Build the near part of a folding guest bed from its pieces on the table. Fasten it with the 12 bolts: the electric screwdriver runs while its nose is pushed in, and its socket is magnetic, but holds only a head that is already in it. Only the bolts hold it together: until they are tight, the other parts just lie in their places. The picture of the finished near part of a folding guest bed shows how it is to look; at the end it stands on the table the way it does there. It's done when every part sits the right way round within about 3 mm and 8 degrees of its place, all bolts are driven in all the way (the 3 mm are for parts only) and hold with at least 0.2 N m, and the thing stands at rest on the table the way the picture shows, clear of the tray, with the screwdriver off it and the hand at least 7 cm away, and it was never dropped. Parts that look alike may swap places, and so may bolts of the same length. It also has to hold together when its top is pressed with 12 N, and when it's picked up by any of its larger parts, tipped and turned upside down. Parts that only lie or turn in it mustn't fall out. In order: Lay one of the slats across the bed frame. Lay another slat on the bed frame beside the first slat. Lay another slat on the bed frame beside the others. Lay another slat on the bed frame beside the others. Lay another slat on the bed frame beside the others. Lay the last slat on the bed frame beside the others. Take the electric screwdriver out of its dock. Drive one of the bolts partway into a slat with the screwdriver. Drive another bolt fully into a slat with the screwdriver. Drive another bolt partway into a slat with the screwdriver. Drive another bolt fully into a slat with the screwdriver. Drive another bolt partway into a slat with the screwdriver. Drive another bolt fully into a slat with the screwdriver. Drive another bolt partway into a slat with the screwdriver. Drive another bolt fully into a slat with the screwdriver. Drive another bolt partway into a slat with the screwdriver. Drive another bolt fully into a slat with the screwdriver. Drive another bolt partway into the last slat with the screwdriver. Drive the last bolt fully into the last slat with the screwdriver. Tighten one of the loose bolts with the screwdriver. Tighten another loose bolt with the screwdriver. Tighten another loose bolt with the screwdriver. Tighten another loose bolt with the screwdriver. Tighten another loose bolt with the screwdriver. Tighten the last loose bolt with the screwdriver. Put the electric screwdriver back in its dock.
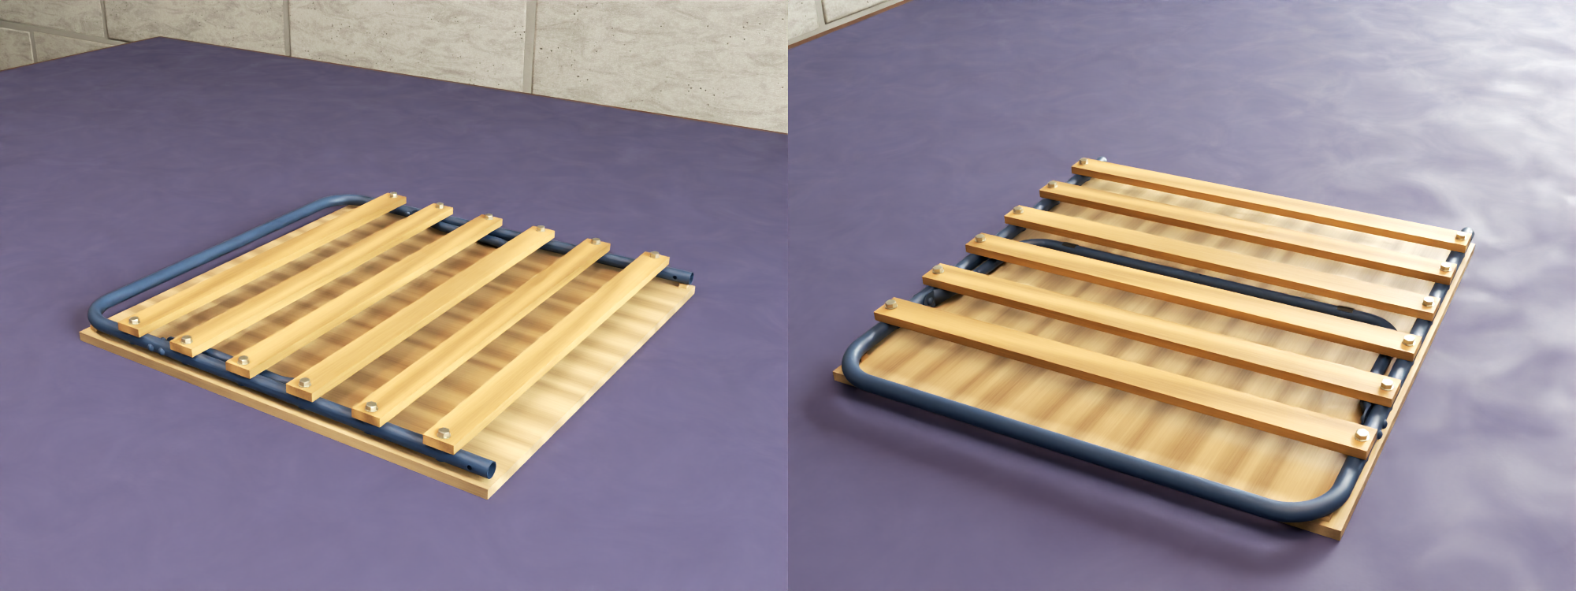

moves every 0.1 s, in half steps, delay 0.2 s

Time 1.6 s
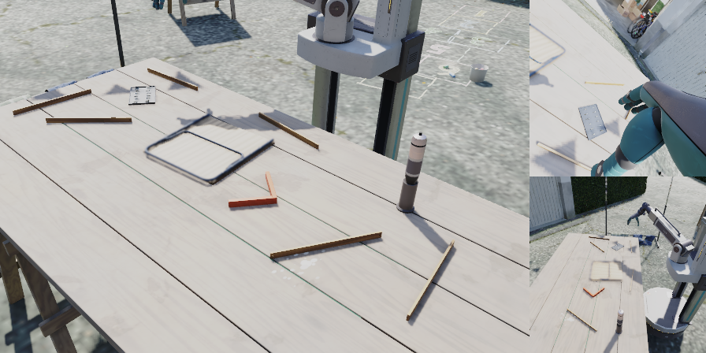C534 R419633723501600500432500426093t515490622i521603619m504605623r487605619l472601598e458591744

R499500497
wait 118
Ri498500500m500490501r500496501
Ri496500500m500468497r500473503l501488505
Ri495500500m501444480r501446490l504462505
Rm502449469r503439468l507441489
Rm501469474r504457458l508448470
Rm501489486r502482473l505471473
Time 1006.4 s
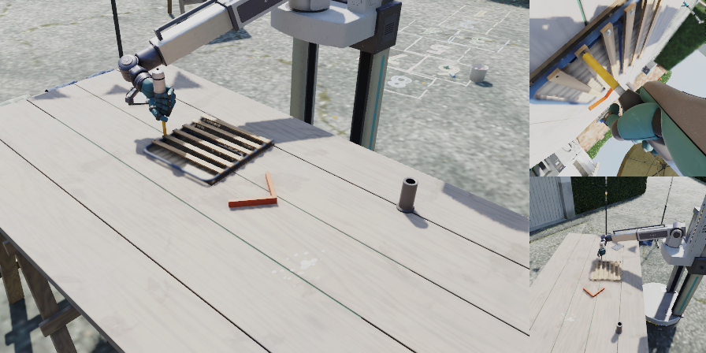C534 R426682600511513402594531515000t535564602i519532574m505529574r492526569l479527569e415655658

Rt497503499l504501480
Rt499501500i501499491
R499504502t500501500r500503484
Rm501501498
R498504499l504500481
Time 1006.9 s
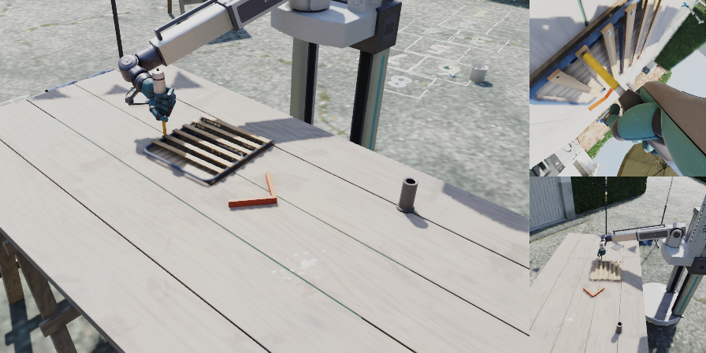C534 R426682600511513402594531515000t535564602i519532574m505529574r491526569l479527569e415655658

Rt498502499
Rr501503484
Rt497503499m500500499
hold
hold
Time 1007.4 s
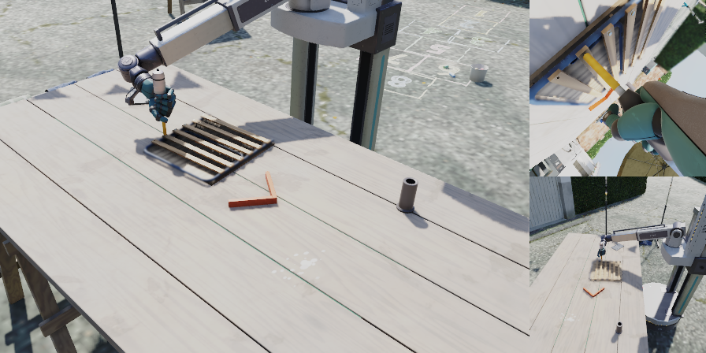C534 R426682600511513402594531515000t536564602i519531573m506529574r492526569l479527569e415655658

Rt497504498
hold
Rm499499499
Rr500503484
Rt497504498
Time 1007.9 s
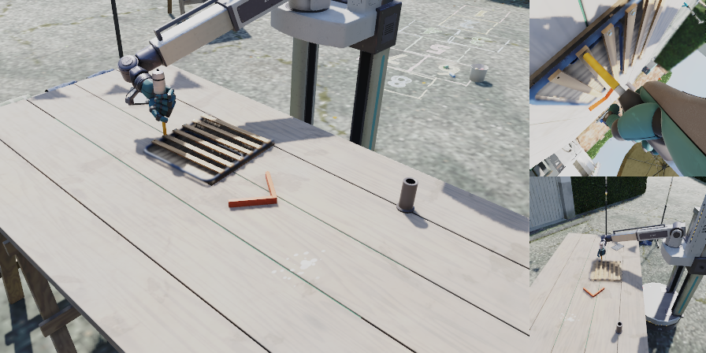C534 R426682600511513402594531515000t535564602i519532573m506529574r492526569l479527569e415656658

R499504502
Rm500500498
Rt497505497
R498504499
Rl503500481
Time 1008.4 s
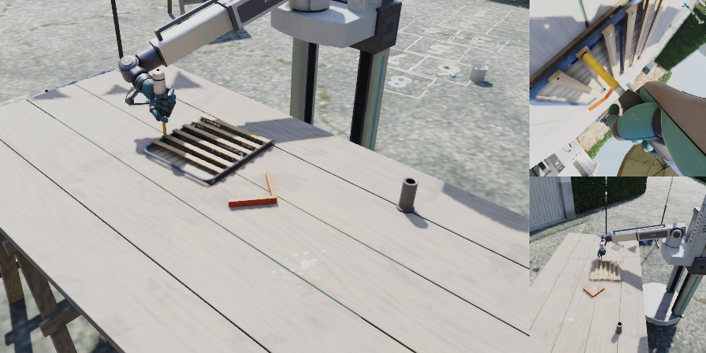C534 R426682600511513402594531515000t535564602i519532573m505529574r492526569l479527569e415656658

Rm501500499
hold
R499504502
hold
R498504499t497505497
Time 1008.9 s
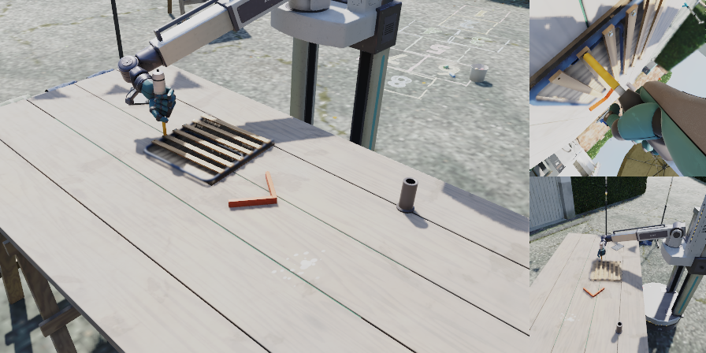C534 R426682600511513402594531515000t535565602i519532573m506529574r492526569l479527569e415656658

R498504499
hold
hold
hold
R499506502
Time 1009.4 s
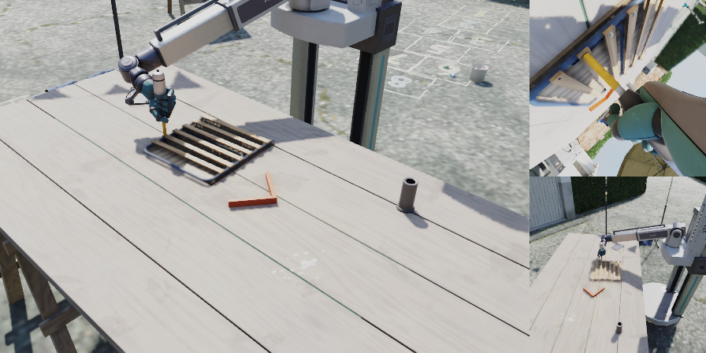C534 R426683600511513402594531515000t535565602i519532573m506529574r492526569l479527569e415656657

hold
R498504499r500503484l504500480
Rm500501498
hold
hold
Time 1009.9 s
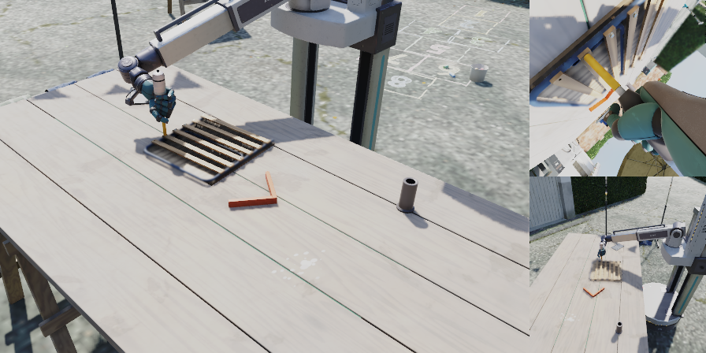C534 R426683600512513402594531515000t535565602i519532574m506529574r492526569l479527569e415656657

Rm499500498
R497506501
Ri501498491
R500504500
hold
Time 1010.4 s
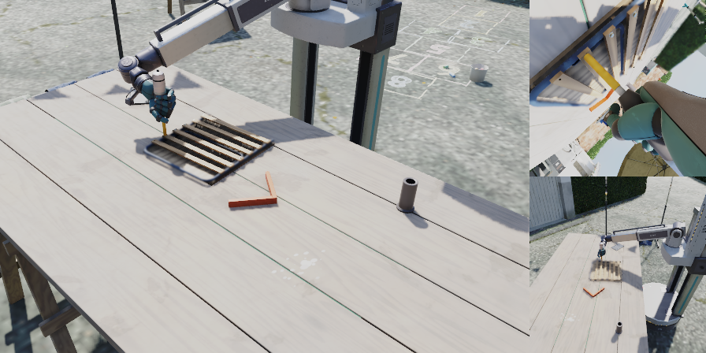C534 R426683600512514402594531515000t535565602i519532574m505529574r492526569l479527569e415656657

Rt498505497
Rm501500499l504501481
hold
hold
hold
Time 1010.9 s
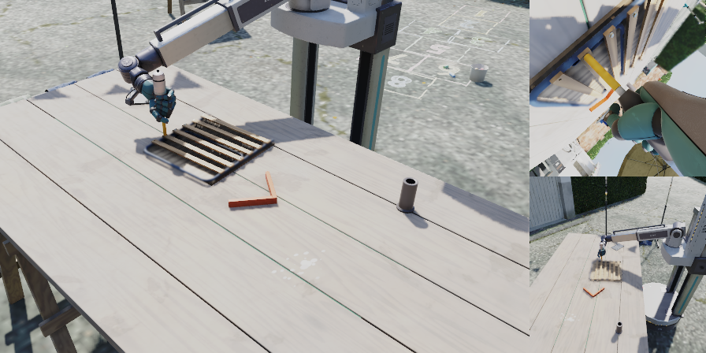C534 R426683600512514402594531515000t535565602i519531574m505529574r492526569l479527569e415656657

Rm500499498
Rt498505497i502499491
Rt499505497
hold
hold
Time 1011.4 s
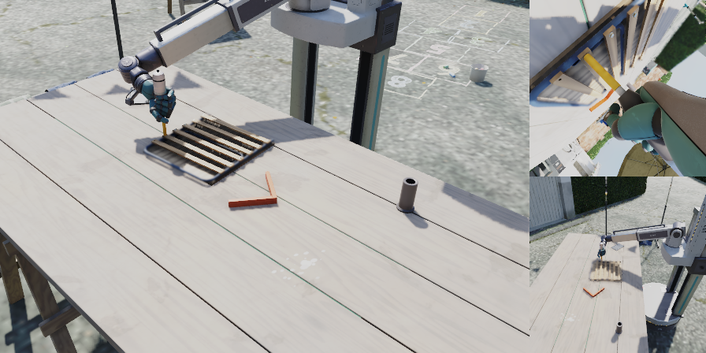C534 R426683600512514402594531515000t535565602i519531574m506529574r492526569l479527569e415656657

R497504501
R497500503m500500499
R499500504500500500500
R505502498508500507500t498502499i501499491
R512506489516500516500t498501500
